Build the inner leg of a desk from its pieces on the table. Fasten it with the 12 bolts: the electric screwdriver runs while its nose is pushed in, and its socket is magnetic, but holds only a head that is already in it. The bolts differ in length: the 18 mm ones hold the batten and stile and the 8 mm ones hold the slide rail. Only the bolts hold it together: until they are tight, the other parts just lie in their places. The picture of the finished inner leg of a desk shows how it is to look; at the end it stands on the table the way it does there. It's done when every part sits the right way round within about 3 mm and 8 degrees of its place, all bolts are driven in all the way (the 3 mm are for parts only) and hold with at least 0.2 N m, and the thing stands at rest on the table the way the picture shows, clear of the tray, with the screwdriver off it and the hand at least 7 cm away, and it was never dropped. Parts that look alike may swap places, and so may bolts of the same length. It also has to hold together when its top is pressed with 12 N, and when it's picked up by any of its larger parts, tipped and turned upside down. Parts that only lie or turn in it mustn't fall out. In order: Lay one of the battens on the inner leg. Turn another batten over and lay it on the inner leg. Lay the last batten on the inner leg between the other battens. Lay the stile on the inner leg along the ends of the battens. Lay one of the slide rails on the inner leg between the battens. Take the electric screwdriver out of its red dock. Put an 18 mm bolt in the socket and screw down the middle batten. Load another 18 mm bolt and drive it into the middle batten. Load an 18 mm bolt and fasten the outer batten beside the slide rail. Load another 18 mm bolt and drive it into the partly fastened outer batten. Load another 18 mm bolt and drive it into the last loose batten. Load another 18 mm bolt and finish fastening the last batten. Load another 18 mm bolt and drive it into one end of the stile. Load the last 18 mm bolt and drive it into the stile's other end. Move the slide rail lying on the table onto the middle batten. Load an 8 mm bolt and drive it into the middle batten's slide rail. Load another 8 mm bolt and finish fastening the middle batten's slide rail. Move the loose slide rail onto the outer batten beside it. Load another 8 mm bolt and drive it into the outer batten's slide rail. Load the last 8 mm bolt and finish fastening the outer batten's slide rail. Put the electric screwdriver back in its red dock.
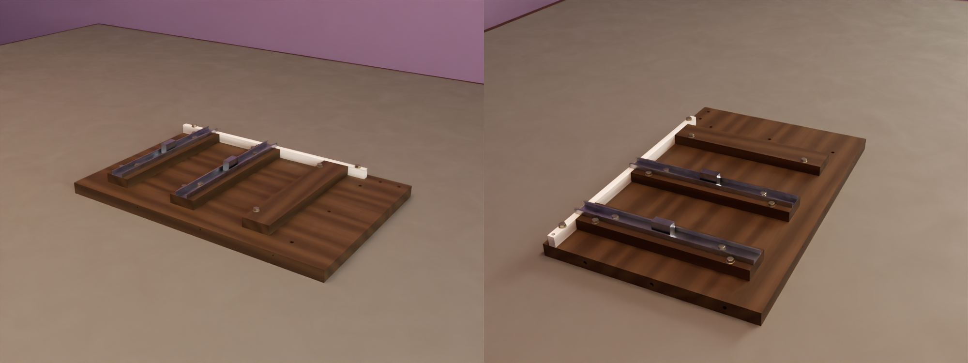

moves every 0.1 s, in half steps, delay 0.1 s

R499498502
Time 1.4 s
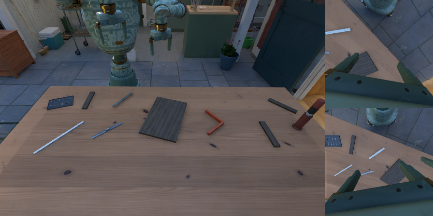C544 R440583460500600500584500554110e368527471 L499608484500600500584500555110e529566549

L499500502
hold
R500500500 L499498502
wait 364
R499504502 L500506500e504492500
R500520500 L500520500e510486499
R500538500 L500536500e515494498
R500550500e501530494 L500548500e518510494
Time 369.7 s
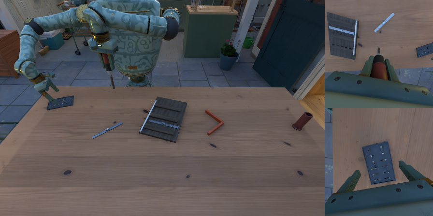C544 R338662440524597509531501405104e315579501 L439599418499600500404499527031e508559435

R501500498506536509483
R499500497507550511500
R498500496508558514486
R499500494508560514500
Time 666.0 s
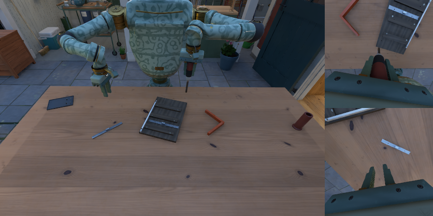C544 R431632411500600500472500404027e378583460 L537617436499600500403499523031e609566450

R498514485502480497511
R497528467503462495500
R495542450504446490509
R493550442503438488500
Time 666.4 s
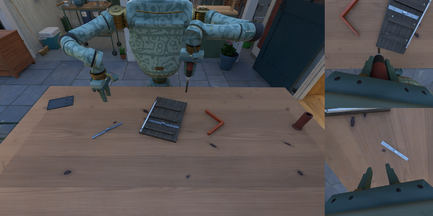C544 R430639404504600504499504400047e381584458 L537617436499600500403499523031e609566450

R492550441501438487510
R493548439501438487500
R493548439499438486503
R494540452498448487500
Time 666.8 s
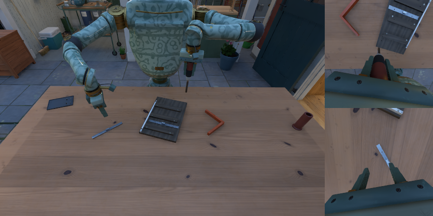C544 R428650391512599509544503410060e390587450 L537617436499600500403499523031e608566450

R496528469498464492500
R498514485498482496500
hold
hold
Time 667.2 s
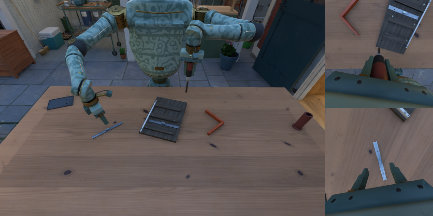C544 R428654387514598511559500419060e394588448 L537617436499600500403499523031e609566450

hold
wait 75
R499500502500500500495
R500508500496498502500
R498520499494498506477
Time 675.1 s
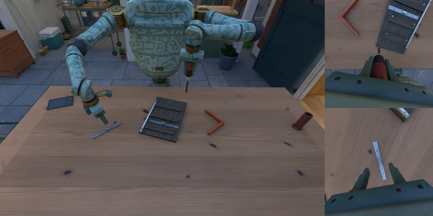C544 R428654387513599510559500419055e394588448 L537617436499600500403499523031e609566450

R501540498490498513500
R502556497487496518492
R501552498488496516500
R500534500491498511500
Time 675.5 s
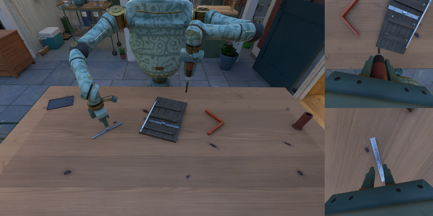C544 R428665386503600502561500421023e396592448 L537617436499600500403499523031e609566450

R499514502494498506500
R499504502
hold
hold
hold
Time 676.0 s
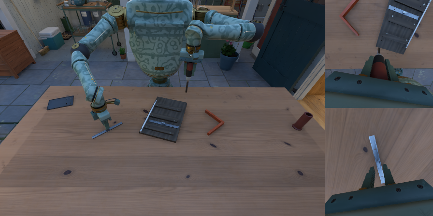C544 R428667386500600500562500421023e396593449 L537617436499600500403499523031e609566450

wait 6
R499504502
R499514502
R500522500
R500526500
R501524503
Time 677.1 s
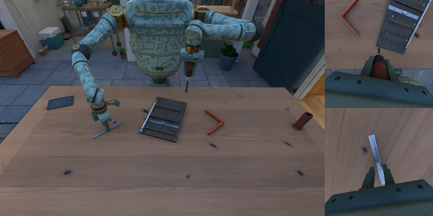C544 R428670386500600500561500421023e397595449 L537617436499600500403499523031e609566450

R501514503
R500504500500500500476
hold
hold
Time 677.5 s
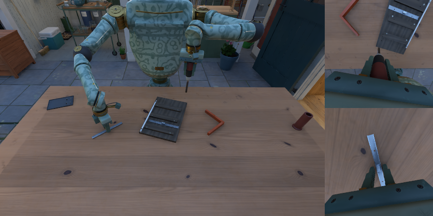C544 R428673386500600500561500421010e398596449 L537617436499600500403499523031e609566450

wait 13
R501500503
hold
hold
hold
hold
R500498500 L504496500
R500494500 L518492497
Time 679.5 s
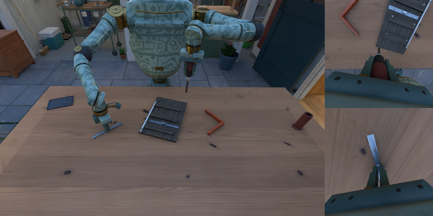C544 R428673386500600500562500421007e398596449 L537617436499600500403499523031e609566450

R500482500 L539486491
R500462500e489488503 L559478485
R502446501500504500500 L573474481
R507440504500514500500 L581472479
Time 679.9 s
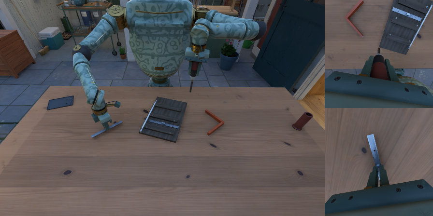C544 R428668386500600500561500421007e396594449 L547614433499600500403499523031e617565458

R517446506500530500500 L587472481
R531464507500548500500 L594472478
R539484510502560501500 L596470477
R543494510500566500500 L592470477
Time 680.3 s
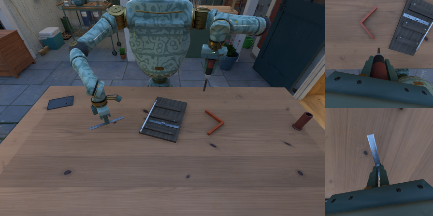C544 R433658387500600500537500407007e396591448 L566609428499600500403499523031e626564471

R544496508500568500500 L578472480
R543498510500568500500 L553480486
R543498510500570500500e521524496 L531488491
R543498510498570499500
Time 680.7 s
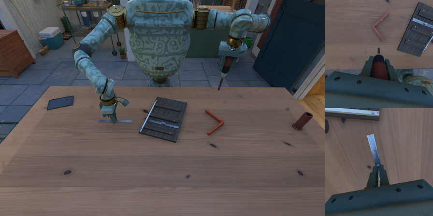C544 R442658389500600500487500401007e400595447 L581604424499600500403499523031e629564477

R541498509500570500500e520506494
R541496509500568500500
R541496509500568500500e521498489
R543498510500570500500e521498489
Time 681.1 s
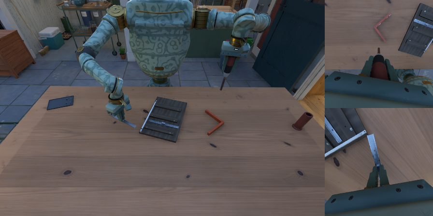C544 R451657391500600500439500421007e405596445 L582604424499600500403499523031e629564477

R544498508500570500500e522496488
R543498510500568500500e522494488
R543498510498570499500
R543496510498570499500e524498491
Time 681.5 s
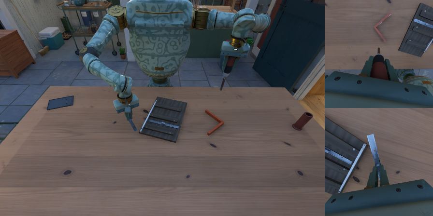C544 R461657393500600500408500462007e410596442 L582604424499600500403499523031e629564477

R542498512500570500500
R541498509500570500500e528496489
R543500510500570500500
R544496508500568500500e530496490
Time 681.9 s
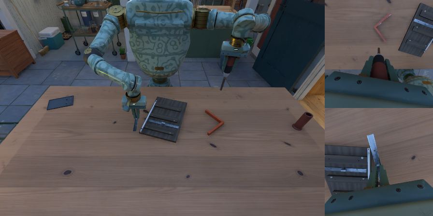C544 R470657395500600500401500514007e416596440 L582604424499600500403499523031e629564477

R543498510500570500500e530494490
R543496510500570500500e530494490
R543498510500570500500
R541496509500570500500e532498494
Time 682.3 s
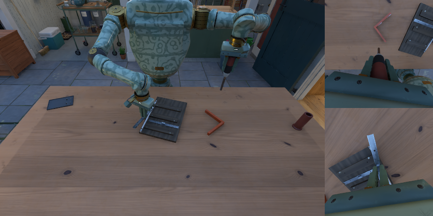C544 R480657397500600500421500562007e423596438 L581604424499600500403499523031e629564477

R541496509500570500500e532494494
R544496508498568499500e532494494
R543498510500568500500
R543496510500570500500e535496496
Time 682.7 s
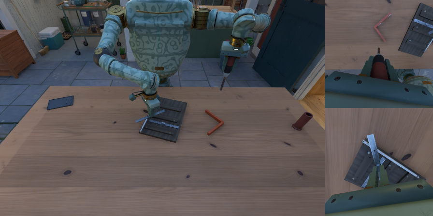C544 R490657398500600500463500593007e430595437 L582604424499600500403499523031e629564477

R542496512500570500500
R540496511500566500500e533494497
R536498510500558500500
R526496507498544499500
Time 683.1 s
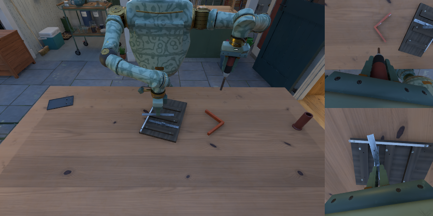C544 R499656400499600500512500599007e437594436 L582604424499600500403499523031e629564477

R516496505498528499500
R508498502
hold
R499500502500500500500
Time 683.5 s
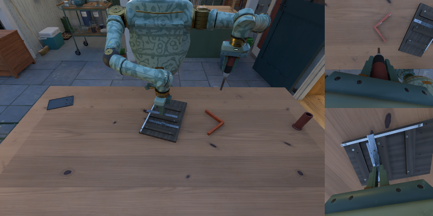C544 R502656401500600500529500596007e439595437 L581604424499600500403499523031e629564477

hold
hold
R500498500
hold
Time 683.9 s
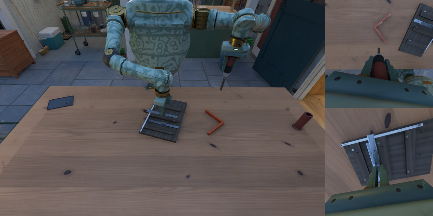C544 R502656401500600500529500596007e439595437 L582604424499600500403499523031e629564477

hold
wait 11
R502506508
R503516518
R505524526
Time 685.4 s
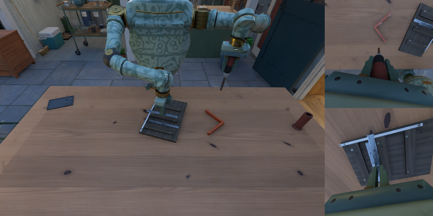C544 R502658402500600500529500596007e439596437 L582604424499600500403499523031e629564477

R507528530501500498500
R506532525
R503532514
R503524507
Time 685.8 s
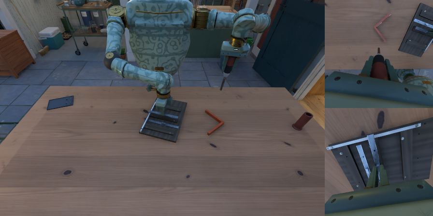C544 R504665407500600501529499596007e439601439 L582604424499600500403499523031e629564477

R502512501
R500504500
hold
hold
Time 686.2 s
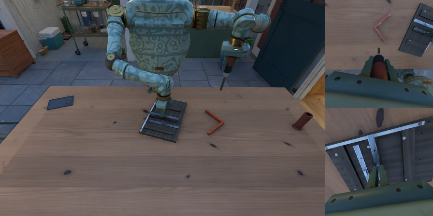C544 R504666407500600500529499596007e439602440 L582604424499600500403499523031e629564477

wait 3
R500502500
R500504500
R500504500
R499504502
hold
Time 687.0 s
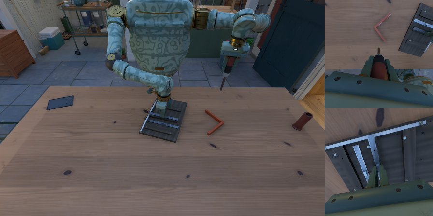C544 R504667407500600501529499596007e440602440 L582604424499600500403499523031e629564477

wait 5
R500502500
R498502499
hold
hold
R498502499
hold
hold
hold
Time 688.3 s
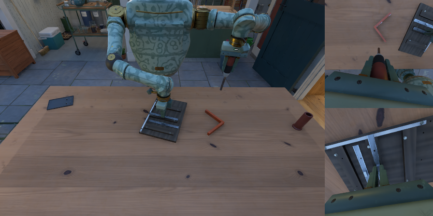C544 R504667407500600501529499596007e440602440 L582604424499600500403499523031e629564477

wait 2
R499502497
R499502497500500500515
R498502499500500500514
R500500500
R500492500
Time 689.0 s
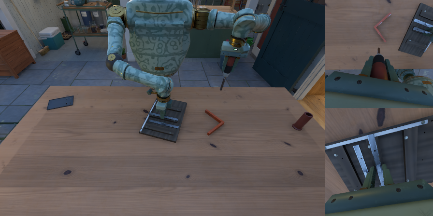C544 R504668406500600501529499596021e440602440 L582604424499600500403499523031e629564477

R499484502498500499519
R499474502
R499462502500500500527
R500456500
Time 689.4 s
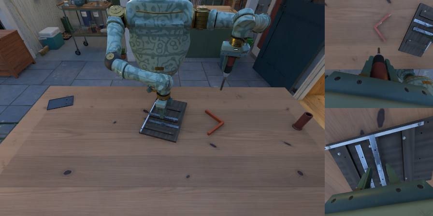C544 R504662406501600500529500596062e439600439 L581604424499600500403499523031e629564477

R500458500
R500470500
hold
hold
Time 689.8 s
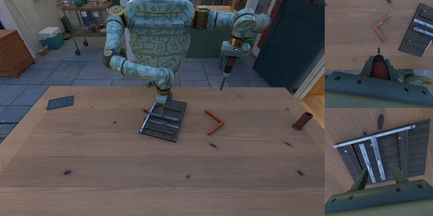C544 R504656406501600500529500596062e438596437 L582604424499600500403499523031e629564477

hold
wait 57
B496496500
B487488500
B478479500
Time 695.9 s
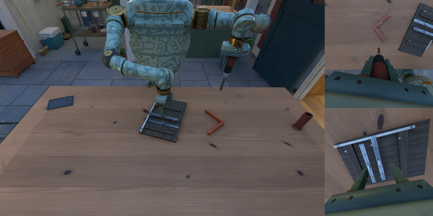C544 R503657407500600501529499596062e436596440 L581604425499600501403499523031e627564479

B471472500
B468468500
B468468500
B471472500
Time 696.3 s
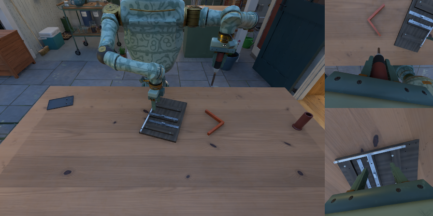C544 R490656420500600500529500596062e423596453 L568604438499600500403499523031e614564493

B478479500
B488488500
hold
hold
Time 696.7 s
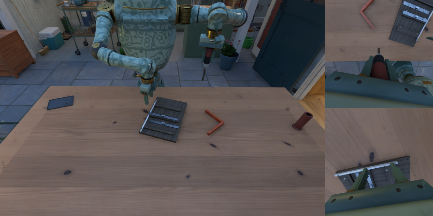C544 R483656428501600500529500596062e417597459 L560603446500600500403500523031e608564499

hold
hold
hold
hold
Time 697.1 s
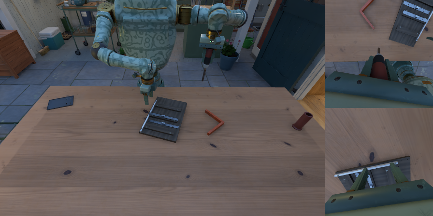C544 R483656428501600500529500596062e417596459 L560604446499600500403499523031e608564499

hold
hold
hold
hold
hold
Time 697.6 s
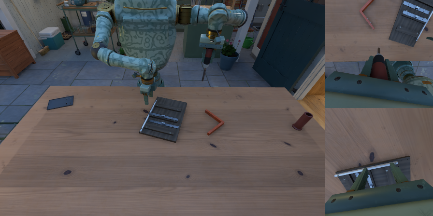C544 R483656428500600500529500596062e417596459 L561604446499600500403499523031e608564499

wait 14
R496498502 L494496501
R483498501 L482496498
R463498503 L463496496
R440500506 L434496492
